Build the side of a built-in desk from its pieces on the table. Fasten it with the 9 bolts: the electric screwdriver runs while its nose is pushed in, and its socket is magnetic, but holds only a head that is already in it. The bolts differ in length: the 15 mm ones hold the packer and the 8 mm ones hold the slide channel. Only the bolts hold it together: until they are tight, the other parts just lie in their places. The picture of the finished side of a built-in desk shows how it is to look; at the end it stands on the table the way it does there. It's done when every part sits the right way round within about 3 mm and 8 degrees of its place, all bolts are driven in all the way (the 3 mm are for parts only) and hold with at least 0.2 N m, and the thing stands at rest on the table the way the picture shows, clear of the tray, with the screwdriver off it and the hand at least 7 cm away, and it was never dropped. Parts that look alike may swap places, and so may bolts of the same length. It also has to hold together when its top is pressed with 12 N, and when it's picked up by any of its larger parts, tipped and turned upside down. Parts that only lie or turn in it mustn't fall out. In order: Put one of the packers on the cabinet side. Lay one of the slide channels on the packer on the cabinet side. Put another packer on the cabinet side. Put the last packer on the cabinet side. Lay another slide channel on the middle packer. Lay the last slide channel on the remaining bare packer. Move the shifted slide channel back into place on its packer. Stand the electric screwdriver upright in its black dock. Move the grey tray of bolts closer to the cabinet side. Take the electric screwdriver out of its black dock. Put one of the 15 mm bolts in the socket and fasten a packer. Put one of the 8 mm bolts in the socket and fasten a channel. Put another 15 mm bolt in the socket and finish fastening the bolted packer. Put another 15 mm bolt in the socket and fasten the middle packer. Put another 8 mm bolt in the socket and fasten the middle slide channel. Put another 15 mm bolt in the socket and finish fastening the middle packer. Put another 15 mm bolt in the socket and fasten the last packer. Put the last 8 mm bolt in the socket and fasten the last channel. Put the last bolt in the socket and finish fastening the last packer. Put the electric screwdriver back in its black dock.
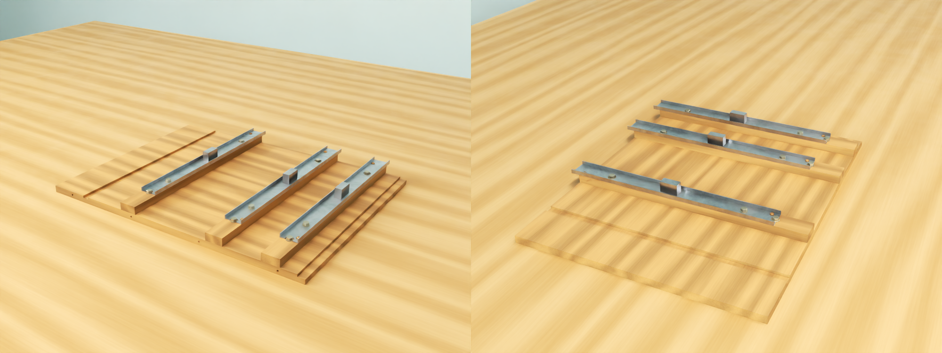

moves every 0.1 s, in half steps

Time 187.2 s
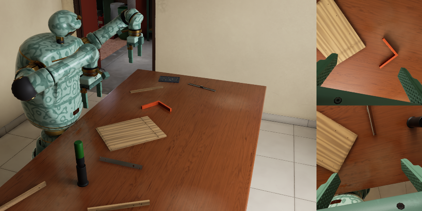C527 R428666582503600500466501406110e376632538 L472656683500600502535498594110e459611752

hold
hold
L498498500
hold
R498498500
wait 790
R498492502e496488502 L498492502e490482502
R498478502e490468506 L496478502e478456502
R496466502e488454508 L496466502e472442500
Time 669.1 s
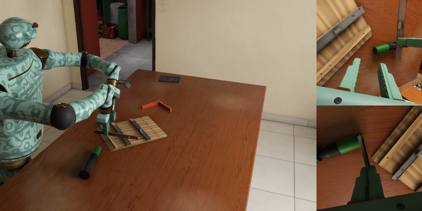C527 R443708588493598518519484597003e415647512 L443703618495574433468435431033e397663711

R475474570550488489500 L518476472472476522500
R475476566548488489500 L516480474474480522500
R477478556542490489500 L516482480478484520500
R483482546534492490500 L514486484482486516503e502504496
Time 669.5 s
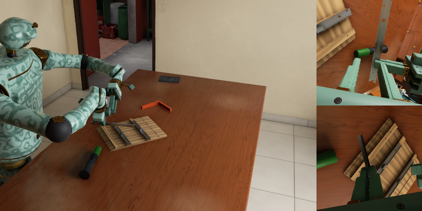C527 R439704599498589545510456589003e412657506 L446699613495562421487421439033e398666709

R487486536526496492500 L508488488488490512500
R492488524518498494500 L504492492492494508500
L502494496
R498498502 L500498498498498500500
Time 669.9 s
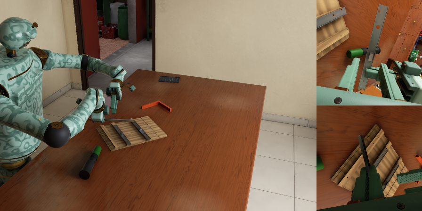C527 R437701604500583556506444582003e411661504 L448697611495556417495417444036e398666709

hold
hold
hold
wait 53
L498500496502500500500
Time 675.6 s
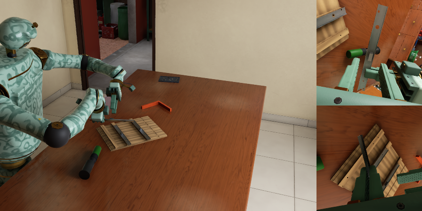C527 R437701604500583556506444583003e411661504 L448697611496556417496417445036e398666709

L498504486506500500500
L496510478510500498500
L496514472510500498500
L496516472508500498500
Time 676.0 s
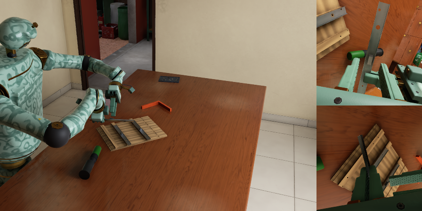C527 R437701604500583556506444583003e411661504 L447700606496561421495421439036e401666706

L496514476
L496512482504502500500
L496510488
L498506490
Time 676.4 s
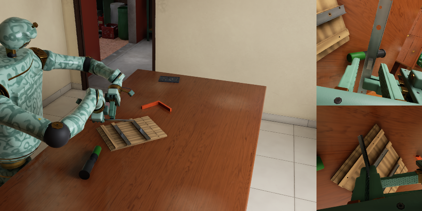C527 R437701604500583556506444583003e411661504 L447703602495563422494422438036e403667703

L498504492
L500502494
hold
hold
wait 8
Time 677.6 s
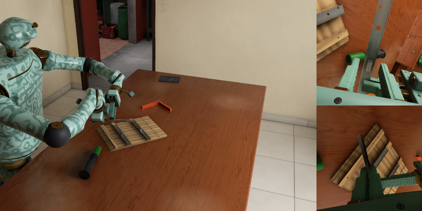C527 R437701604500583556506444583003e411661504 L447703601495563422494422438036e404668702

hold
hold
L498500500
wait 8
L500498500500500500464
hold
hold
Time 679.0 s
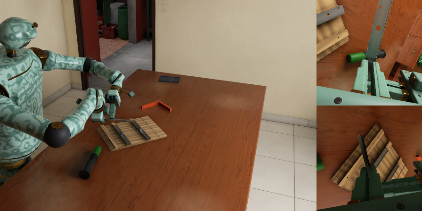C527 R437701604500583556506444583003e411661504 L447703601495563422494422438007e404668702

hold
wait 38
R498498500500498500515
R498498500500498500514
hold
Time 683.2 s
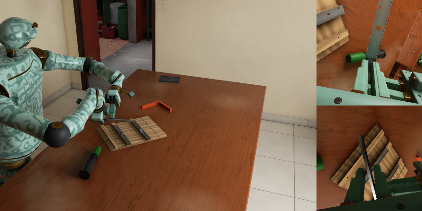C527 R437701604500583556505444583017e411661504 L447703601495563422494422438007e404668702

hold
R498496498
R498488492
R498476484 L498500502504502496500
R498466478 L496502504510506490500
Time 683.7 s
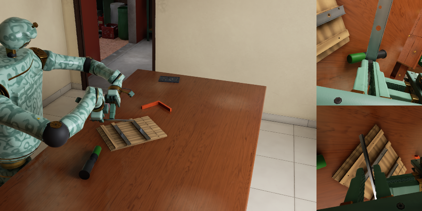C527 R437698602500583556505444583017e410660503 L447704602496564423492423436007e404668702

R496456470 L494504506516514484500
R497450464 L494508508524522478500
R499458462498500500500 L494510510530528472500
R501480462490500502500 L492510514534534470500
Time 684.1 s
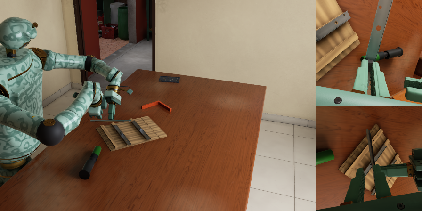C527 R436689594500583555505445583017e409654496 L446706604496578437468440427007e407665700

R501496454482500502500 L492512516536536473500
R501504438474500502500 L492510516536538477500
R501504420468500502500 L492508514536540479500
R503502408464500503500 L492508514536542481500e528468468
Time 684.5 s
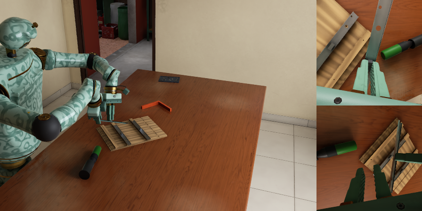C527 R437690580499593538506462593017e407647492 L444709608497592461438468428007e412660695

R503502402462500503500 L494508516536542485500
R505502402460500503500 L494508518536542487500
R503502412462500501500 L494508516534540490500
R503502424468500502500 L494508512530536494500
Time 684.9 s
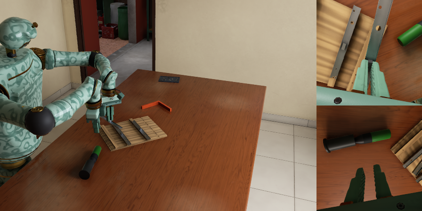C527 R438691563498599515506485599017e404639488 L443711612498599484418489443007e417654688

R503502438474500502500 L494510510524528496500
R503500452480500502500 L496514508518520498500
R500498470486500502500 L496512506510512498500
R500498486
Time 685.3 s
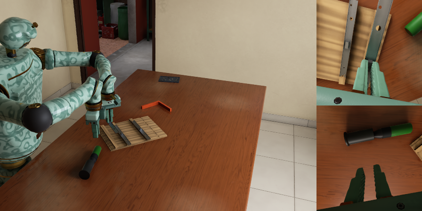C527 R438691552496600500506501600017e403635487 L442715614498600499410498457007e419653683

hold
hold
hold
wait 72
L500502500
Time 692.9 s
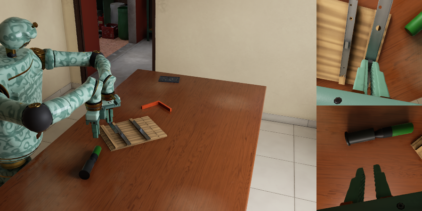C527 R438691552496600499506501600017e403635487 L442715614499600498410498457007e419653683

L500514500
L500528500
L498542500
L498546500
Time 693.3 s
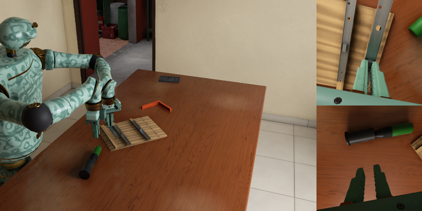C527 R438691552496600499506501600017e403635487 L442722614498600498410498457007e419657683

L498542500
L500536500
L500530500
L498526500
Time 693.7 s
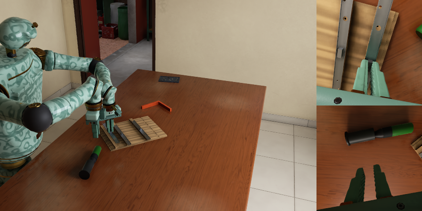C527 R438691552496600499506501600017e403635487 L442729614498600498410498457007e418662682

L498522498
L498520498
L498516500
L498512500
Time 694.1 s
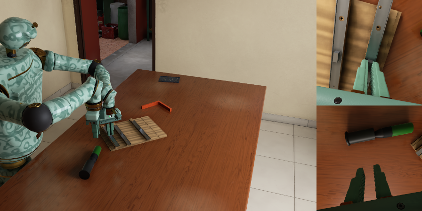C527 R438691552496600499506501600017e403635487 L442734614498600498410498457007e417665682

L498508500
L500506500
L500502500
hold
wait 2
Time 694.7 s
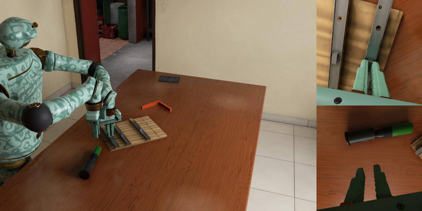C527 R438691552496600499506501600017e403635487 L442735614499600498410498457007e417666682

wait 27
L498502500
L498504500
L500504500
L498506500
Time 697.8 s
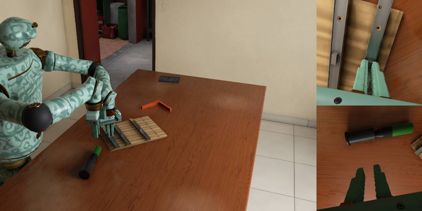C527 R438691552496600499506501600017e403635487 L442735614499600498410498457007e417666681

L498506502
hold
hold
L498504500
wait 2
L498504498
hold
L500506500
hold
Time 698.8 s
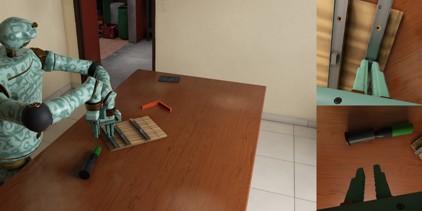C527 R438691552496600499506501600017e403635487 L442735613499600498410498457007e417667681

L500504502
R500500500
hold
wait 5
Le496510498
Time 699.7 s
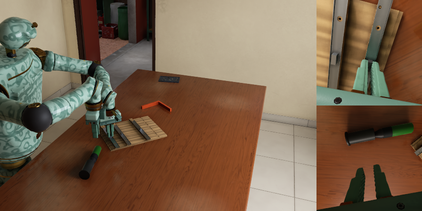C527 R438691552496600499506501600017e403635487 L442735613498600498410498457007e417667681

hold
hold
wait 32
L498504500
L496504502
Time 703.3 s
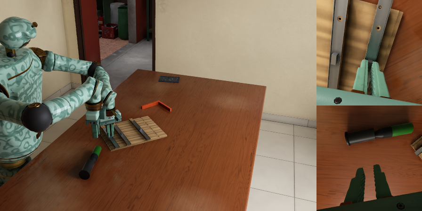C527 R438691552496600499506501600017e403635487 L442735613499600498410498457007e417667681

L494504502
hold
L496506500500502502500
L496506502
L494504504
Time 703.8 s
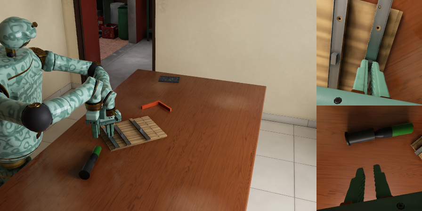C527 R438691552496600499506501600017e403635487 L442735614499600498410498457007e417668682

L494504502
L492506502
L494506500
L494506498
hold
L496506498
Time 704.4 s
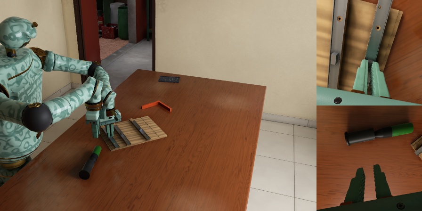C527 R438691552496600499506501600017e403635487 L442735614499600498410498457007e417668682

L498504500
hold
L498504502
L498506502502500500500
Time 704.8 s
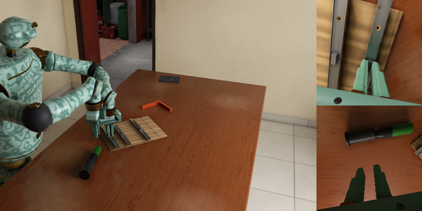C527 R438691552496600499506501600017e403635487 L442735614499600498410498457007e417668682

L496504504
hold
L494506502
hold
L494504500500500502500
L494506498
L494506498500502502500
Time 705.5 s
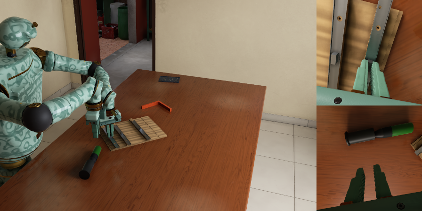C527 R438691552496600499506501600017e403635487 L442735614499600499410499457007e417667682

L496504498
L496504500
L496504500500500502500
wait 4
Le496512500
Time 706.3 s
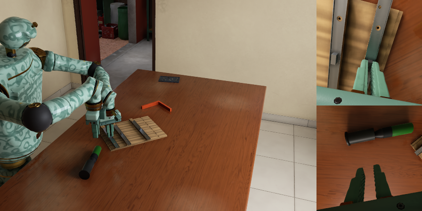C527 R438691552496600499506501600017e403635487 L442735614499600499410498457007e417667681

hold
hold
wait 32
L494506500
L492504500500502500500
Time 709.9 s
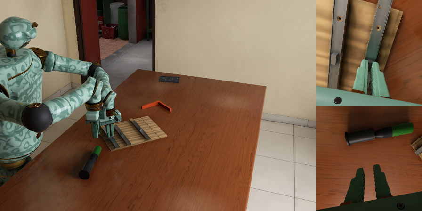C527 R438691552496600499506501600017e403635487 L442735614499600499410499457007e416669681

hold
L492506500
L492506502
hold
L492506502500502504500
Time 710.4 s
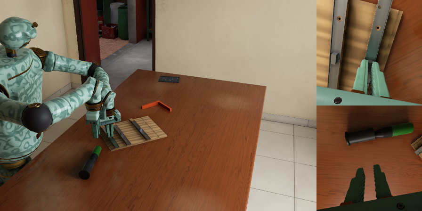C527 R438691552496600499507501600017e403635487 L441735614500600499410499457007e416669682

L490506502
L490504500500500502500
hold
L494506498
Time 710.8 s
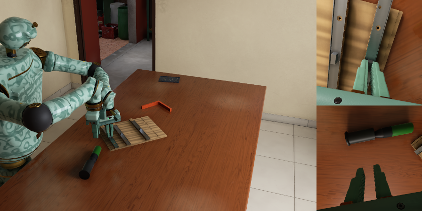C527 R438691552496600499506501600017e403635487 L441735614500600499410499457007e416669682

L496506498500502502500
hold
L498506500500500502500
hold
L498504502
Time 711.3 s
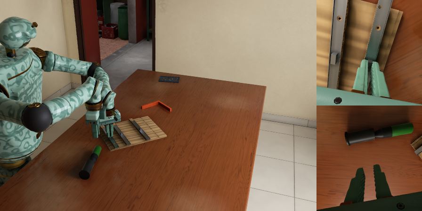C527 R438691552496600499506501600017e403635487 L441735614499600498410498457007e416669682

L496504502
L494504502500502502500
hold
L492506502500500502500
L492506500
L492504498
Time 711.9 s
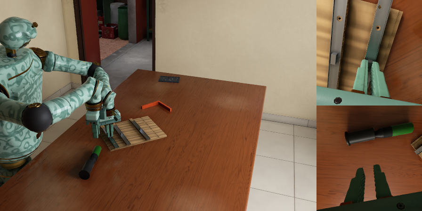C527 R438691552496600499507501600017e403635487 L441735614499600498410498457007e416669682

L494506498
L494506498500502502500
hold
L494504500
L494504500500500502500
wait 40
L494506500
L492506500
hold
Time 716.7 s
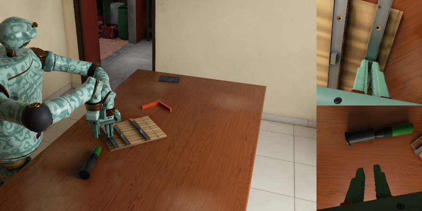C527 R438691552496600499506501600017e403635487 L441735614499600499410499457007e416669682

L492504502
L492504502500502502500
L492506502
hold
L492506500500500502500
hold
L492504498
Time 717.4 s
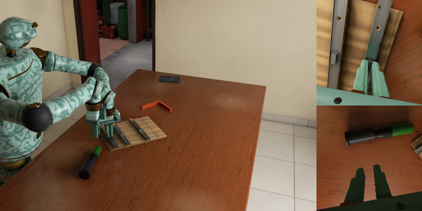C527 R438691552496600499506501600017e403635487 L441735614500600498409499458007e416669682

L494506498
hold
L496504500
hold
L496506502
hold
L494504502
hold
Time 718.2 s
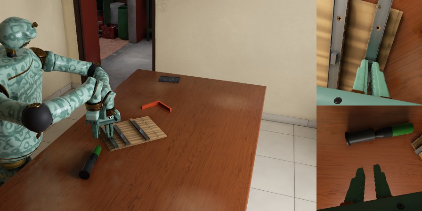C527 R438691552496600499507501600017e403635487 L441735614499600498409499458007e416669682

L492506502
L492506500
hold
L492504498
L494506498
hold
L494504500
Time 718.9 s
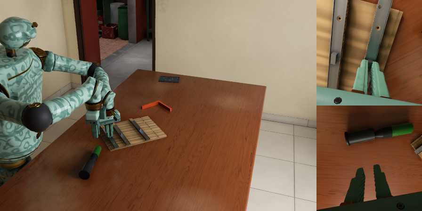C527 R438691552496600499506501600017e403635487 L441735614500600498409499458007e416669682

hold
hold
hold
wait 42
L494494500
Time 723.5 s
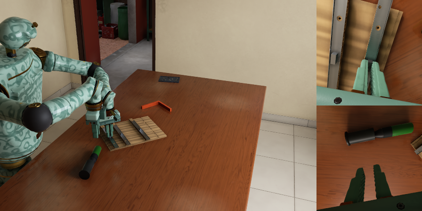C527 R438691552496600499506501600017e403635487 L441735614500600498409499458007e416669682

L494480500
L498456500
L502438500
L504432500500498500500
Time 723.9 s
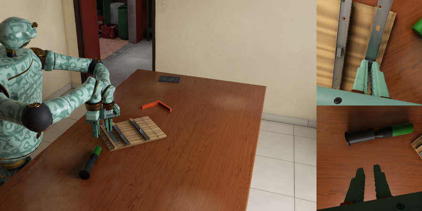C527 R438691552496600499506501600017e403635487 L441725614499600498409498458007e417664683

L504436500
L504446500502498502500
L502458500
L502474500
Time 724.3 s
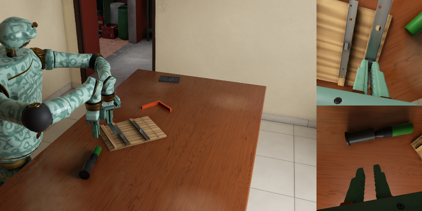C527 R438691552496600499507501600017e403635487 L441715614498600499410498457007e419656683

hold
hold
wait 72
L498500500
L498512500
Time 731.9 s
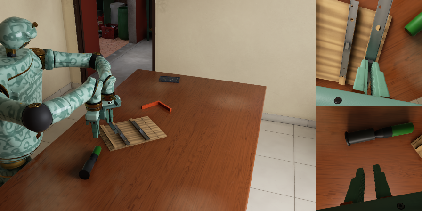C527 R438691552496600499506501600017e403635487 L442715614498600499410498457007e419655683

L498528502
L496540502
L496544500498502498500
L498540500
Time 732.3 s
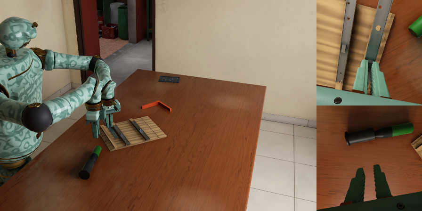C527 R438691552496600499506501600017e403635487 L441723614498600499410498457007e418661683

L498536500
L498530500500500500500
L498526500
L498524500
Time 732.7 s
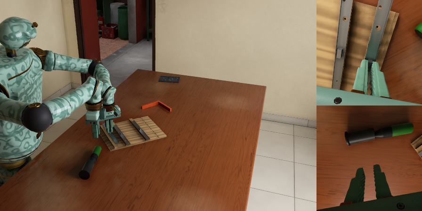C527 R438691552496600499506501600017e403635487 L441730614498600498410498457007e417665682

L498522500
L498518500
L498512500
L500508500
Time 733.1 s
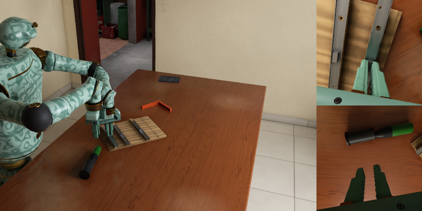C527 R438691552496600499506501600017e403635487 L441734614498600498410498457007e416668682

L500504500
L498502500
hold
hold
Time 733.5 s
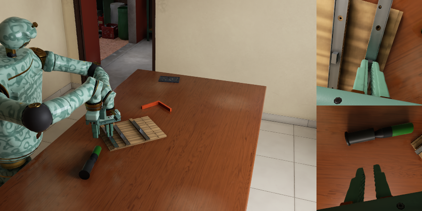C527 R438691552496600499506501600017e403635487 L441735614498600498410498457007e416668682

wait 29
L500502500
L500504500
L498504500
L498504500
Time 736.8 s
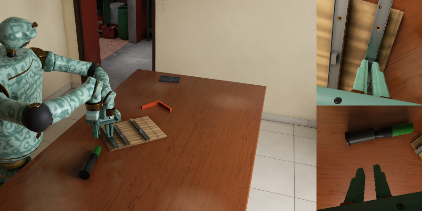C527 R438691552496600499506501600017e403635487 L441735614499600498410498457007e416669682

L498504502500502500500
hold
hold
L496504500
L496504500502498500500
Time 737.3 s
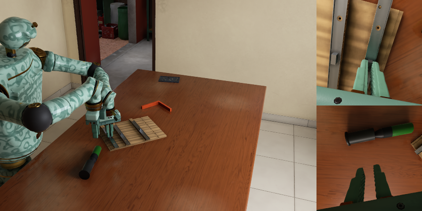C527 R438691552496600499507501600017e403635487 L441735614499600498409498458007e416669682

L498504498
L498504498500502502500
L500504500
L500504500500500500500
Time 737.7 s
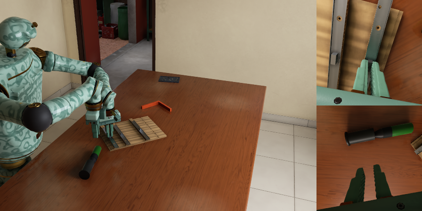C527 R438691552496600499506501600017e403635487 L441735614498600498409498458007e416669682

hold
L500504502
hold
hold
L498504500
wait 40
L496504500
hold
